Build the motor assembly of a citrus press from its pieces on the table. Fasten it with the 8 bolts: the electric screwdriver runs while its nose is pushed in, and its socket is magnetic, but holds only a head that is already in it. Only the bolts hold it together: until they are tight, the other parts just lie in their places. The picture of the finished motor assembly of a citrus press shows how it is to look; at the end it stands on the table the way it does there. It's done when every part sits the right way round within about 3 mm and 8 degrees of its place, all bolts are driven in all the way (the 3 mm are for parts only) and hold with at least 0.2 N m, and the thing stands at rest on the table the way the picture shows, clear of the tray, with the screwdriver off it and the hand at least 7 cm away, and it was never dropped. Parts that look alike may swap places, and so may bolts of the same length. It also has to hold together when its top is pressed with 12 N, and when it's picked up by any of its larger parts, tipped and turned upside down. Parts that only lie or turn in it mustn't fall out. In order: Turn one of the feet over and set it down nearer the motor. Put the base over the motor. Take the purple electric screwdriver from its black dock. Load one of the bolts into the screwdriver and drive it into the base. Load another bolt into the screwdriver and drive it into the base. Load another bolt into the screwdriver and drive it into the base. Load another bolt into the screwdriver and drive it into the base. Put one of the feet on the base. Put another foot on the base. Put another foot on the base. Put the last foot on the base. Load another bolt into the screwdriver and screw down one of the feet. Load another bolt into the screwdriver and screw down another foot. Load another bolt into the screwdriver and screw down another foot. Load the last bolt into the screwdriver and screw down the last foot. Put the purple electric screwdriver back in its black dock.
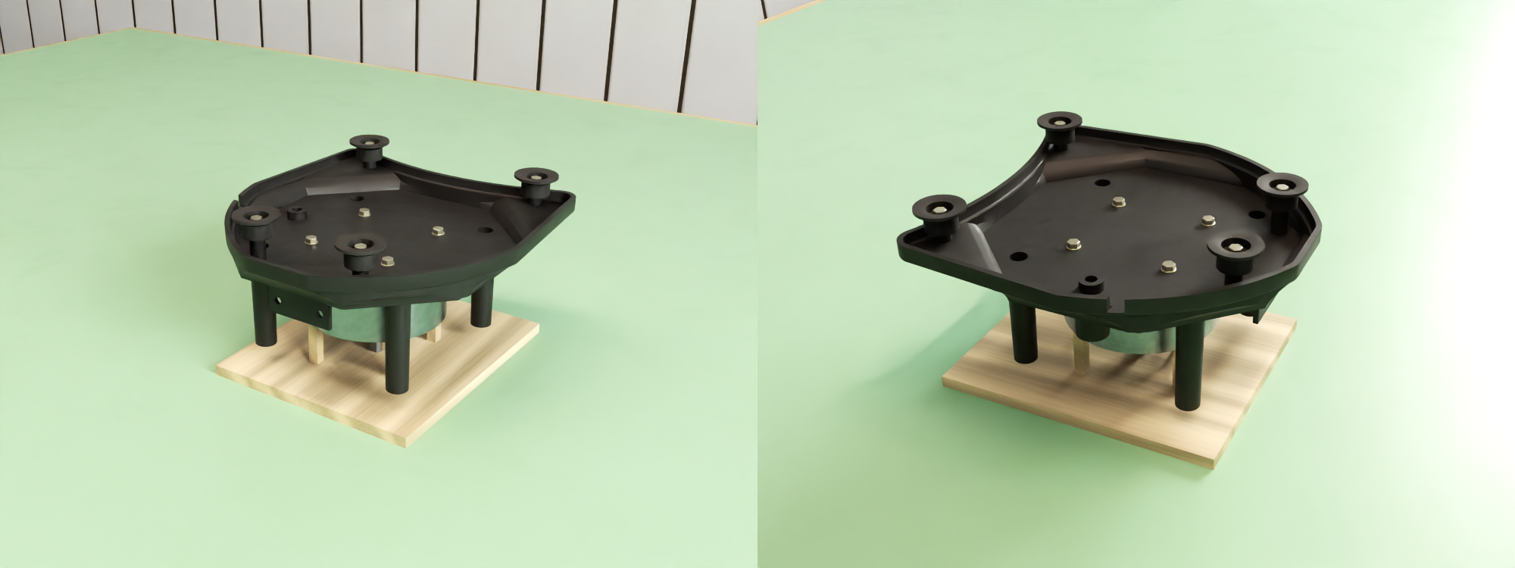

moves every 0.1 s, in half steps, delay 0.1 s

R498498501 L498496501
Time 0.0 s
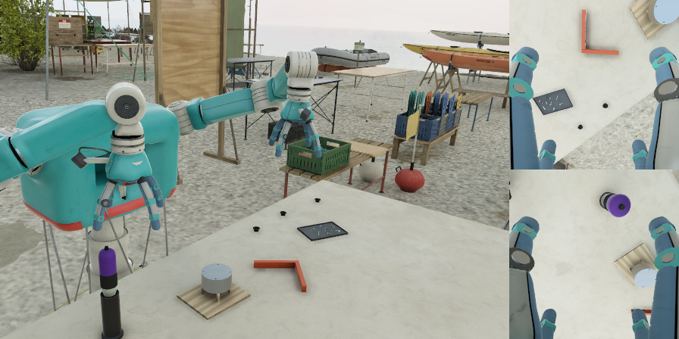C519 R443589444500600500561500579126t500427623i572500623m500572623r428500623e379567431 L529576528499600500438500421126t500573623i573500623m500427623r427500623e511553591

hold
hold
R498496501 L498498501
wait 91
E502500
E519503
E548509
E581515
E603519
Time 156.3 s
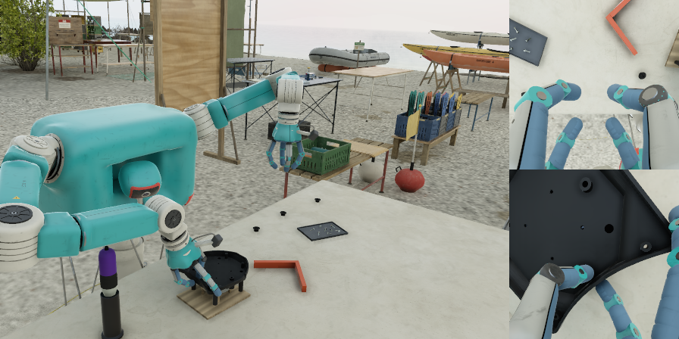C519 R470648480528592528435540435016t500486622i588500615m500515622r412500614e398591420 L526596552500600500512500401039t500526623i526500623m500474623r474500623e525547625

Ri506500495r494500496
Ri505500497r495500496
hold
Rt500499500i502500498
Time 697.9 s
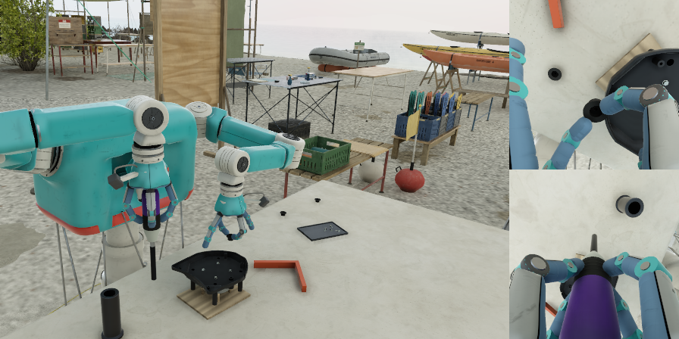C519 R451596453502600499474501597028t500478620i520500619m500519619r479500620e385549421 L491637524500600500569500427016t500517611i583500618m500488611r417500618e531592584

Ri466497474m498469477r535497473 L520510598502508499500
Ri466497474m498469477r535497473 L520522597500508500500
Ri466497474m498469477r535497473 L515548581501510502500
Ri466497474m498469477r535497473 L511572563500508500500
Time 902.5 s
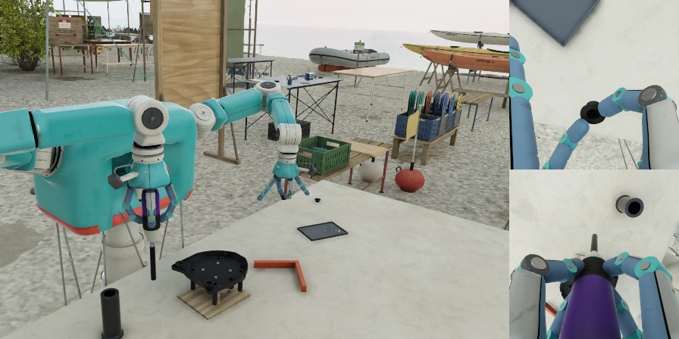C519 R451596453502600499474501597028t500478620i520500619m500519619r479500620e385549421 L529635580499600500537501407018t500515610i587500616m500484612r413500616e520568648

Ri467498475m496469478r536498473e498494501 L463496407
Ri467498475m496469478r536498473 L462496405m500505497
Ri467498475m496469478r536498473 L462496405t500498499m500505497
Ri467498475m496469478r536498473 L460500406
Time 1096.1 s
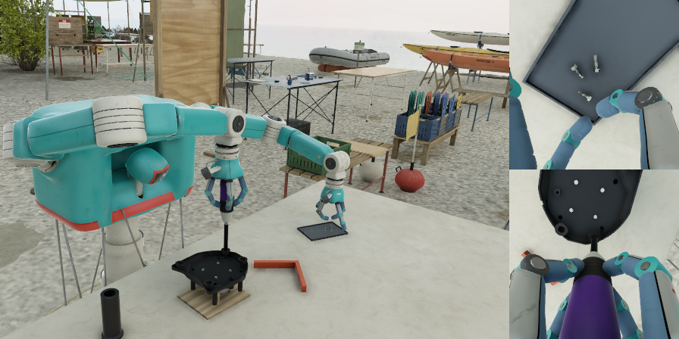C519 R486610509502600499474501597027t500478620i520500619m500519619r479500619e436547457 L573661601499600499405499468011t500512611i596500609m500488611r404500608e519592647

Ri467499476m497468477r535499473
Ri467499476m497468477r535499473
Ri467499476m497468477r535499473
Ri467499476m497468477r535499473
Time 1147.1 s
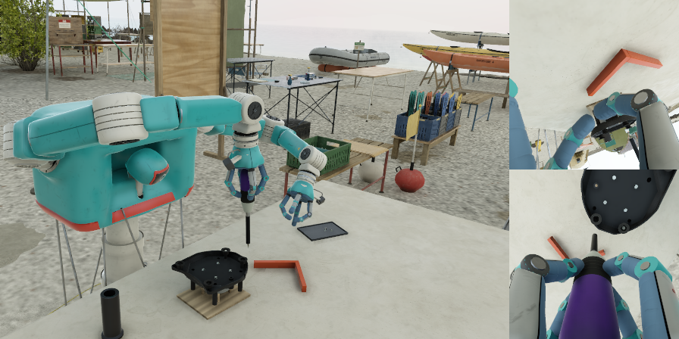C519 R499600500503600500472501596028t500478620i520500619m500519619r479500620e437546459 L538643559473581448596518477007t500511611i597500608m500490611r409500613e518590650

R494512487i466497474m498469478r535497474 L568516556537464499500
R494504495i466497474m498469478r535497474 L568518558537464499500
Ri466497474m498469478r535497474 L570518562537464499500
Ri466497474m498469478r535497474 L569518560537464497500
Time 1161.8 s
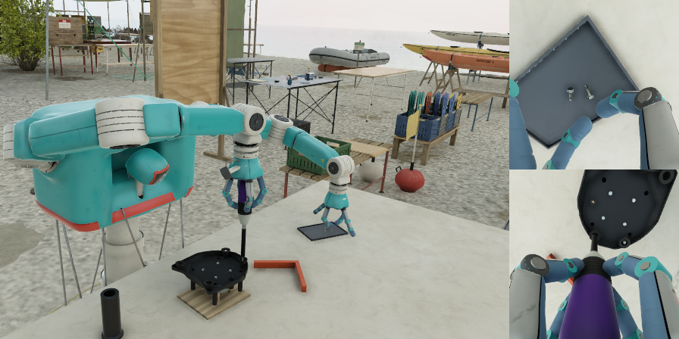C519 R498606497502600499474502596028t500478620i520500619m500519619r479500620e437548458 L574661589499600500584500554011t500512612i596500608m500488611r408500612e524590639

Ri466497474m498469478r535497473
R499496503i466497474m498469478r535497473
Ri466497474m498469478r535497473
R498498501i466497474m498469478r535497473
R498500501i466497474m498469478r535497473
Ri466497474m498469478r535497473
R498500501i466497474m498469478r535497473
Ri466497474m498469478r535497473
Ri466497474m498469478r535497473
Ri466497474m498469478r535497473
Ri466497474m498469478r535497473
Ri466497474m498469478r535497473
Ri466497474m498469478r535497473
Ri466497474m498469478r535497473
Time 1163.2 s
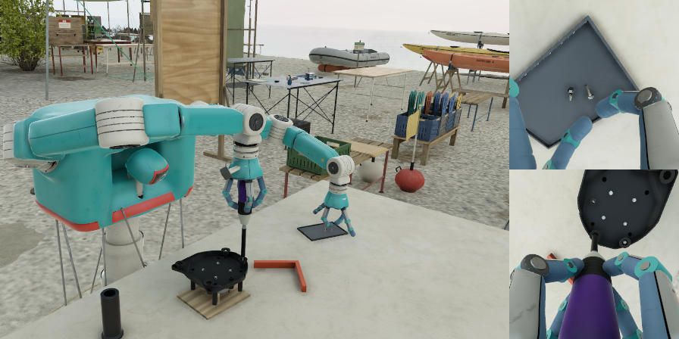C519 R498606498502600499474502596028t500478620i520500619m500519619r479500620e437548458 L574661589499600500584500554011t500512612i596500608m500488611r408500612e524590639

Ri466497474m498469478r535497473
Ri466497474m498469478r535497473
Ri466497474m498469478r535497473
Ri466497474m498469478r535497473
Ri466497474m498469478r535497473
Ri466497474m498469478r535497473
Ri466497474m498469478r535497473
Ri466497474m498469478r535497473
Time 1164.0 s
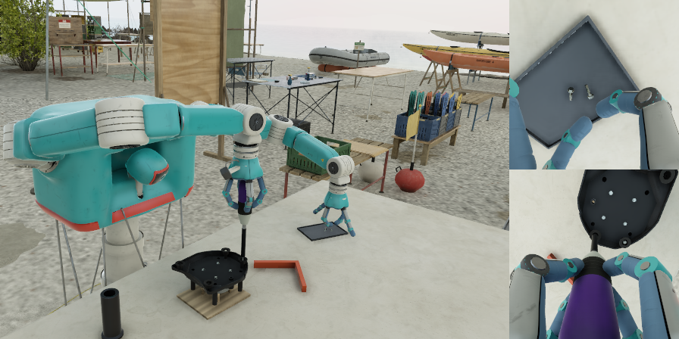C519 R498606498502600499474502596028t500478620i520500619m500519619r479500620e437548458 L574661589499600500584500554011t500512612i596500608m500488611r408500612e524590639

Ri466497474m498469478r535497473
Ri466497474m498469478r535497473
Ri466497474m498469478r535497473
Ri466497474m498469478r535497473
Ri466497474m498469478r535497473
Ri466497474m498469478r535497473
Ri466497474m498469478r535497473
Ri466497474m498469478r535497473
Ri466497474m498469478r535497473
Ri466497474m498469478r535497473
Ri466497474m498469478r535497473
Ri466497474m498469478r535497473
Ri466497474m498469478r535497473
Ri466497474m498469478r535497473
Ri466497474m498469478r535497473
Ri466497474m498469478r535497473
Ri466497474m498469478r535497473
Ri466497474m498469478r535497473
Ri466497474m498469478r535497473
Ri466497474m498469478r535497473
Ri466497474m498469478r535497473
Ri466497474m498469478r535497473
Rt500525484i466497474m498469478r535497473
Ri466497474m498469478r535497473
Ri466497474m498469478r535497473
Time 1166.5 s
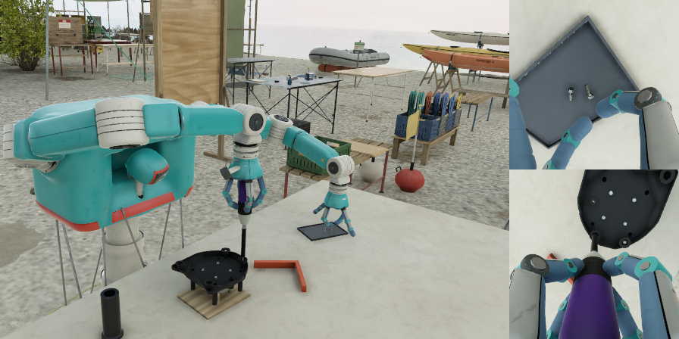C519 R498606498502600499474502596027t500478620i520500619m500519619r479500620e437548458 L574661589499600500584500554011t500512612i596500608m500488611r408500612e524590639

Ri466497474m498469478r535497473
Ri466497474m498469478r535497473
Ri466497474m498469478r535497473
Ri466497474m498469478r535497473
Ri466497474m498469478r535497473
Ri466497474m498469478r535497473
Ri466497474m498469478r535497473
Ri466497474m498469478r535497473
Ri466497474m498469478r535497473
Ri466497474m498469478r535497473
Ri466497474m498469478r535497473
Ri466497474m498469478r535497473
Ri466497474m498469478r535497473
Ri466497474m498469478r535497473
Ri466497474m498469478r535497473
Ri466497474m498469478r535497473
Ri466497474m498469478r535497473
Ri466497474m498469478r535497473
Ri466497474m498469478r535497473
Ri466497474m498469478r535497473
Ri466497474m498469478r535497473
R498498501i466497474m498469478r535497473
R498494501i466497474m498469478r535497473
R498492501i466497474m498469478r535497473
R499492503i466497474m498469478r535497473
Ri466497474m498469478r535497473
R499494503i466497474m498469478r535497473
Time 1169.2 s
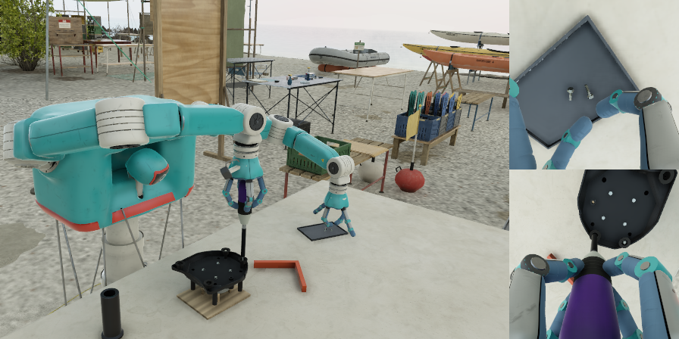C519 R498606498502600499474502596028t500478620i520500619m500519619r479500620e437548458 L574661589499600500584500554011t500512612i596500608m500488611r408500612e524590639

R498498501i466497474m498469478r535497473
Ri466497474m498469478r535497473
R499500503i466497474m498469478r535497473
Ri466497474m498469478r535497473
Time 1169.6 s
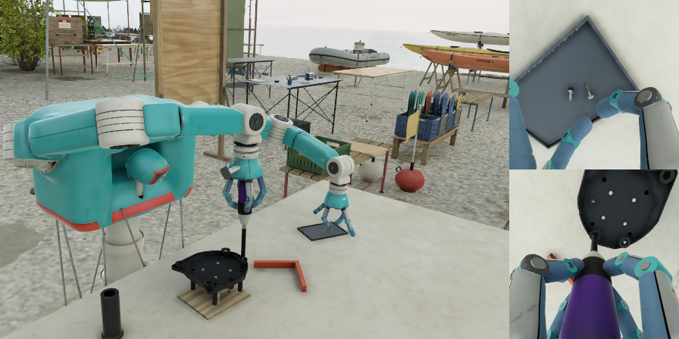C519 R498606498502600499474502596027t500478620i520500619m500519619r479500620e437548458 L574661589499600500584500554011t500512612i596500608m500488611r408500612e524590639

R498500501i466497474m498469478r535497473
Ri466497474m498469478r535497473
Ri466497474m498469478r535497473
Ri466497474m498469478r535497473
Ri466497474m498469478r535497473
Ri466497474m498469478r535497473
Rt500524485i466497474m498469478r535497473
Ri466497474m498469478r535497473
Ri466497474m498469478r535497473
Ri466497474m498469478r535497473
Ri466497474m498469478r535497473
Ri466497474m498469478r535497473
Ri466497474m498469478r535497473
Ri466497474m498469478r535497473
Ri466497474m498469478r535497473
Ri466497474m498469478r535497473
Ri466497474m498469478r535497473
Ri466497474m498469478r535497473
Ri466497474m498469478r535497473
Ri466497474m498469478r535497473
Ri466497474m498469478r535497473
Ri466497474m498469478r535497473
Ri466497474m498469478r535497473
Ri466497474m498469478r535497473
Ri466497474m498469478r535497473
Ri466497474m498469478r535497473
Ri466497474m498469478r535497473
Ri466497474m498469478r535497473
Ri466497474m498469478r535497473
Ri466497474m498469478r535497473
Ri466497474m498469478r535497473
Ri466497474m498469478r535497473
Ri466497474m498469478r535497473
Ri466497474m498469478r535497473
Ri466497474m498469478r535497473
Ri466497474m498469478r535497473
Ri466497474m498469478r535497473
Ri466497474m498469478r535497473
Ri466497474m498469478r535497473
Ri466497474m498469478r535497473
Ri466497474m498469478r535497473
Ri466497474m498469478r535497473
Ri466497474m498469478r535497473
Ri466497474m498469478r535497473
Ri466497474m498469478r535497473
Ri466497474m498469478r535497473
Ri466497474m498469478r535497473
Ri466497474m498469478r535497473
Ri466497474m498469478r535497473
Ri466497474m498469478r535497473
Ri466497474m498469478r535497473
Ri466497475m498469478r535497473
Ri466497475m498469478r535497473
Ri466497474m498469478r535497473
Ri466497474m498469478r535497473
Ri466497474m498469478r535497473
Ri466497475m498469478r535497473
Ri466497475m498469478r535497473
Ri466497475m498469478r535497473
Ri466497474m498469478r535497473
Ri466497474m498469478r535497473
Ri466497475m498469478r535497473
Ri466497475m498469478r535497473
Ri466497475m498469478r535497473
R498496501i466497475m498469478r535497473
R498492501i466497475m498469478r535497473
Ri466497474m498469478r535497473
R499492503i466497474m498469478r535497473
Ri466497475m498469478r535497473
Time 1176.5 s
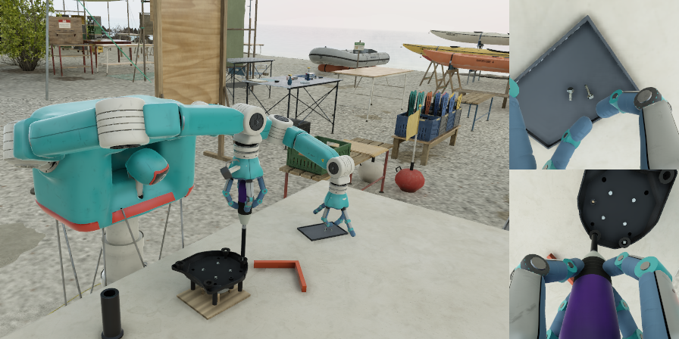C519 R498605498502600499474502596028t500478620i520500619m500519619r479500620e437548458 L574661589499600500584500554011t500512612i596500608m500488611r408500612e524590639

R499496503i466497475m498469478r535497473
R498498501i466497475m498469478r535497473
R498500501i466497474m498469478r535497473
Ri466497474m498469478r535497473
R499500503i466497475m498469478r535497473
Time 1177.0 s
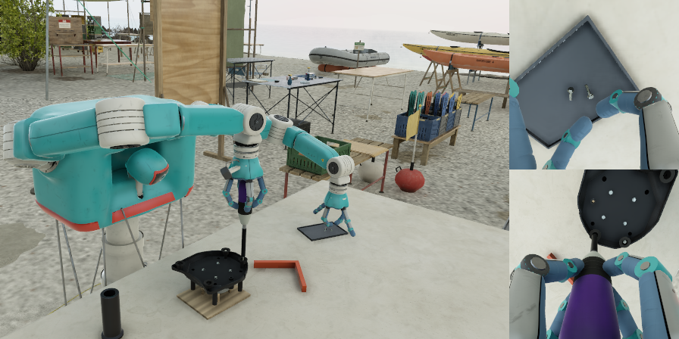C519 R498606498502600499474502596028t500478620i520500619m500519619r479500620e437548458 L574661589499600500584500554011t500512612i596500608m500488611r408500612e524590639

Ri466497475m498469478r535497473
R498500501i466497475m498469478r535497473
Ri466497475m498469478r535497473
Ri466497475m498469478r535497473
Ri466497475m498469478r535497473
Ri466497475m498469478r535497473
Ri466497475m498469478r535497473
Ri466497475m498469478r535497473
Ri466497475m498469478r535497473
Ri466497475m498469478r535497473
Ri466497475m498469478r535497473
Ri466497475m498469478r535497473
Ri466497475m498469478r535497473
Ri466497475m498469478r535497473
Ri466497475m498469478r535497473
Ri466497475m498469478r535497473
Ri466497475m498469478r535497473
Ri466497475m498469478r535497473
Ri466497475m498469478r535497473
Ri466497475m498469478r535497473
Ri466497475m498469478r535497473
Ri466497475m498469478r535497473
Ri466497475m498469478r535497473
Ri466497475m498469478r535497473
Ri466497475m498469478r535497473
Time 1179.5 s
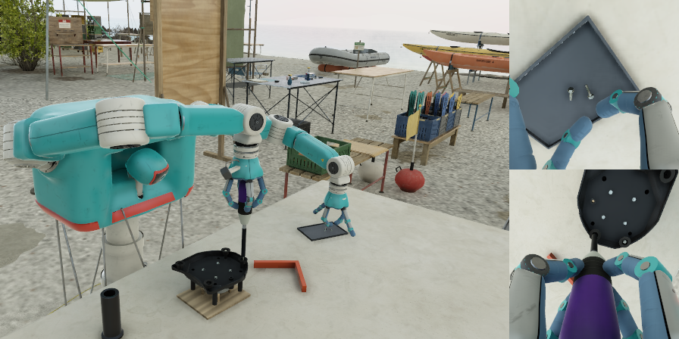C519 R498606498502600499474502596027t500478620i520500619m500519619r479500620e437548458 L574661589499600500584500554011t500512612i596500608m500488611r408500612e524590639

Ri466497475m498469478r535497473
Ri466497475m498469478r535497473
Ri466497475m498469478r535497473
Ri466497475m498469478r535497473
Ri466497475m498469478r535497473
Ri466497475m497469478r535497473
Ri466497475m497469478r535497473
Ri466497475m497469478r535497473
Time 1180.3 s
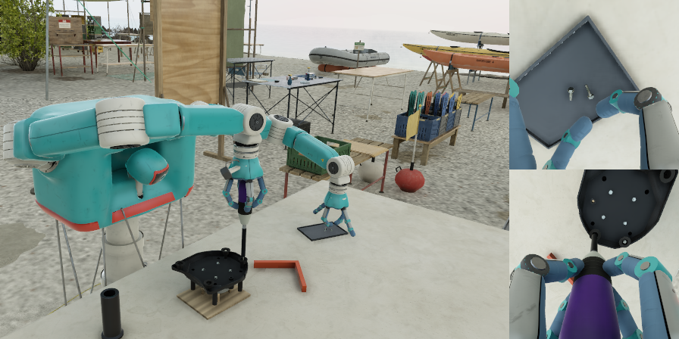C519 R498606498502600499474502596027t500478620i520500619m500519619r479500620e437548458 L574661589499600500584500554011t500512612i596500608m500488611r408500612e524590639

Ri466497475m497469478r535497473
Ri466497475m497469478r535497473
Ri466497475m497469478r535497473
Ri466497475m497469478r535497473
Ri466497475m497469478r535497473
Ri466497475m497469478r535497473
Ri466497475m497469478r535497473
Ri466497475m497469478r535497473
Ri466497475m497469478r535497473
Ri466497475m497469478r535497473
Ri466497475m497469478r535497473
Ri466497475m497469478r535497473
Ri466497475m497469478r535497473
Ri466497475m497469478r535497473
Ri466497475m497469478r535497473
Ri466497475m497469478r535497473
Ri466497475m497469478r535497473
Ri466497475m497469478r535497473
Ri466497475m497469478r535497473
Ri466497475m497469478r535497473
Ri466497475m497469478r535497473
Ri466497475m497469478r535497473
Ri466497474m497469477r535497472
Ri466497474m497469477r535497472
Ri466497475m497469478r535497473
Ri466497474m497469478r535497473
Ri466497474m497469478r535497473
Ri466497474m497469478r535497473
Ri466497474m497469478r535497473
R498496501i466497474m497469478r535497473
R496492501i466497475m497469478r535497473
R496490501i466497474m497469478r535497473
R497492503i466497474m497469478r535497473
Ri466497474m497469478r535497473
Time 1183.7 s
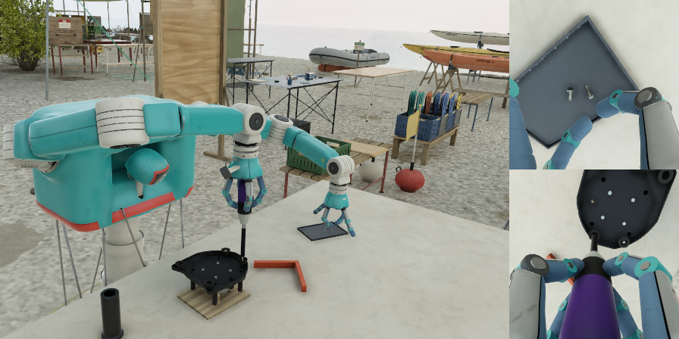C519 R497605498502600499474502596028t500478620i520500619m500519619r479500620e437548458 L574661589499600500584500554011t500512612i596500608m500488611r408500612e524590639

R499496503i466497474m497469477r535497472
R498498501i466497474m497469477r535497472
R498498501i466497474m497469478r535497473
R498498501i466497474m497469478r535497473
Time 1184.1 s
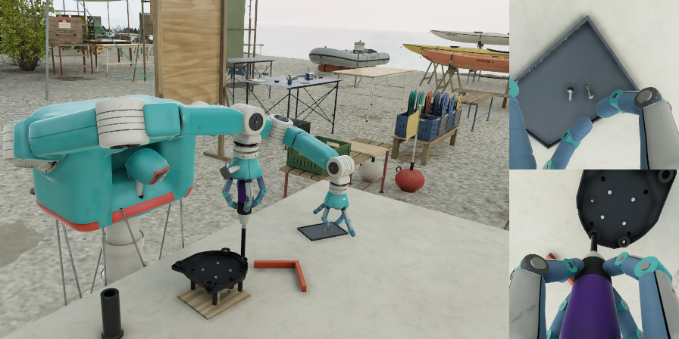C519 R498606498502600499474502596028t500478620i520500619m500519619r479500619e437548458 L574661589499600500584500554011t500512612i596500608m500488611r408500612e524590639

Ri466497474m497469478r535497473
Ri466497474m497469478r535497473
R499496503i466497474m497469478r535497473
Ri466497474m497469478r535497473
Ri466497474m497469477r535497472
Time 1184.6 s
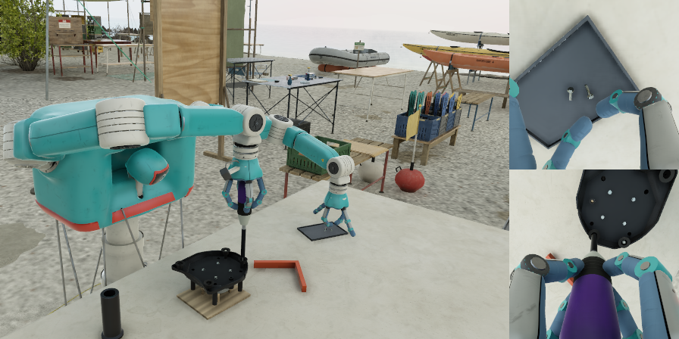C519 R498607498502600499474502596028t500478620i520500619m500519619r479500620e437548458 L574661589499600500584500554011t500512612i596500608m500488611r408500612e524590639

Ri466497474m497469477r535497472
R498494501i466497474m497469478r535497473
Ri466497474m497469478r535497473
Ri466497474m497469478r535497473
Ri466497474m497469477r535497472
Ri466497474m497469477r535497472
R496494499i466497474m497469478r535497473
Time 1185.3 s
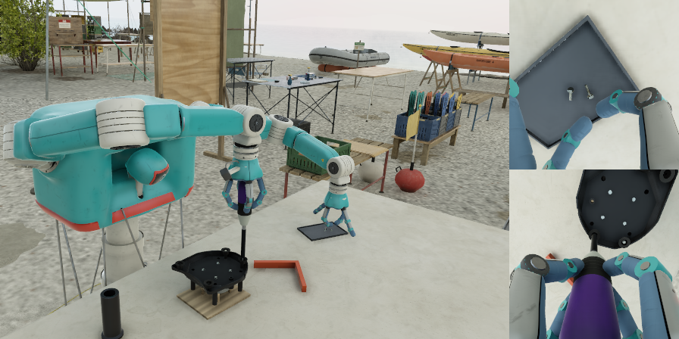C519 R498607498502600499474502596028t500478620i520500619m500519619r479500619e437548458 L574661589499600500584500554011t500512612i596500608m500488611r408500612e524590639

Ri466497474m497469478r535497473
R498496501i466497474m497469478r535497473
R499498503i466497474m497469478r535497473
R499500503i466497474m497469478r535497473
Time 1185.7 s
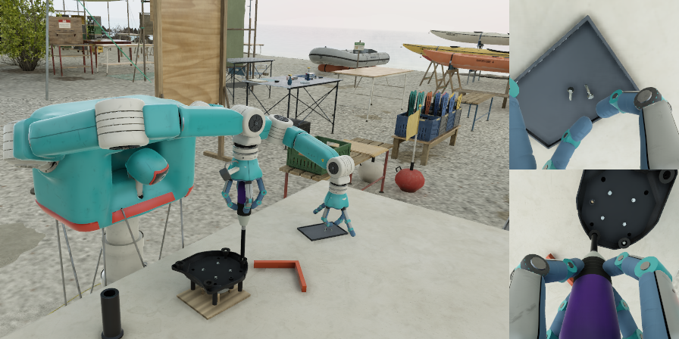C519 R497607498502600499474502596028t500478620i520500619m500519619r479500620e437548458 L574661589499600500584500554011t500512612i596500608m500488611r408500612e524590639

R498498501i466497474m497469477r535497472
R498498501i466497474m497469477r535497472
R498498501i466497474m497469478r535497473
R496498501i466497474m497469478r535497473
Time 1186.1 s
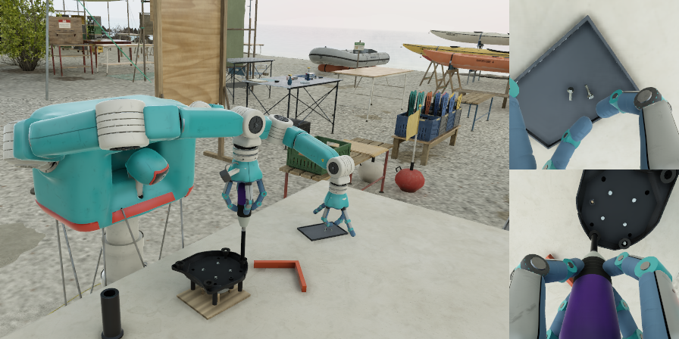C519 R497608498502600499474502596028t500478620i520500619m500519619r479500619e437549458 L574661589499600500584500554011t500512612i596500608m500488611r408500612e524590639

Ri466497474m498469478r535497473
R498498501i466497474m498469478r535497473
Ri466497474m498469478r535497473
Ri466497474m498469478r535497473
Ri466497474m498469478r535497473
Ri466497474m498469477r535497473
Ri466497474m498469477r535497473
Ri466497474m498469478r535497473
Ri466497474m498469478r535497473
R498496501i466497474m498469478r535497473
R498492501i466497474m498469477r535497473
R498490501i466497474m498469477r535497473
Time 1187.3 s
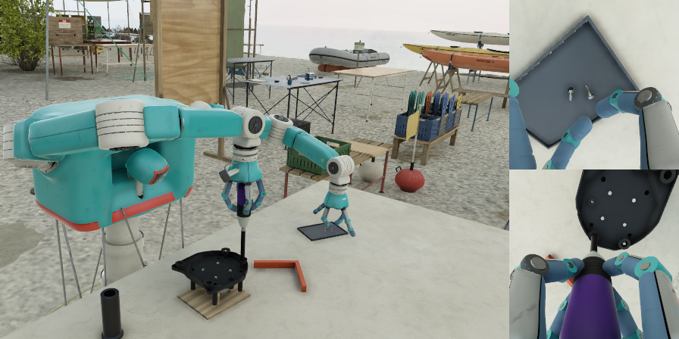C519 R497608498502600499474502596028t500478620i520500619m500519619r479500619e437549457 L574661589499600500584500554011t500512612i596500608m500488611r408500612e524590639

Ri466497474m498469477r535497473
Ri466497474m498469478r535497473
Ri466497474m498469478r535497473
R501496502i466497474m498469477r535497473
Ri466497474m498469477r535497473
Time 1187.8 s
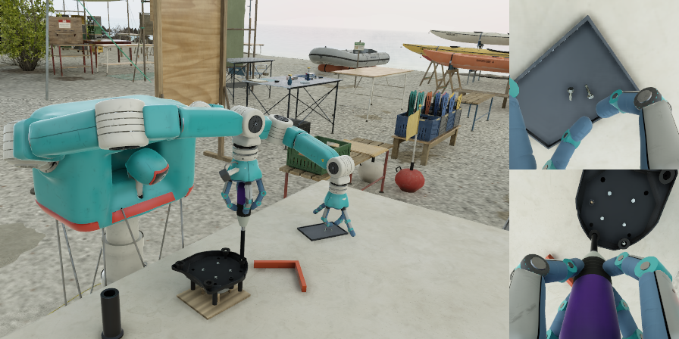C519 R497607498502600499474502596028t500478620i520500619m500519619r479500620e437549457 L574661589499600500584500554011t500512612i596500608m500488611r408500612e524590639

R498498501i466497474m498469477r535497473
R498498501i466497474m498469478r535497473
Ri466497474m498469478r535497473
Ri466497474m498469478r535497473
